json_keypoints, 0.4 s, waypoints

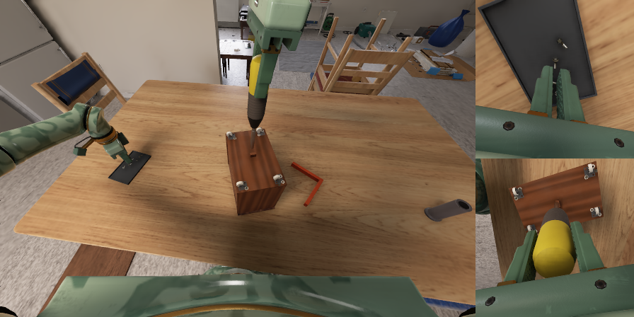R 438 -37 407, -1 9 -100, 99 13 0, 37. L 535 449 38, 0 0 -100, 76 65 0, 7. Base. Head 0 54. Camera 157 0 562, 59 0 -81, 0 -100 0
{"right": {"points": [440.0, -48.5, 526.7, 410.1, -41.0, 407.3, 466.6, -33.3, 407.2]}, "left": {"points": [535.5, 449.4, 157.9, 545.3, 458.0, 37.8, 524.7, 440.6, 37.9]}, "base": [0.0, 0.0, 0.000], "head": [0.000, 0.941]}

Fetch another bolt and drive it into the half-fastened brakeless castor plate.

{"right": {"points": [439.7, -48.7, 528.1, 428.2, -38.7, 408.6, 448.0, -36.0, 408.6]}, "left": {"points": [536.8, 446.5, 132.2, 547.5, 455.7, 12.2, 526.1, 437.0, 12.2]}, "base": [-0.2, 0.0, 0.000], "head": [0.000, 0.939]}
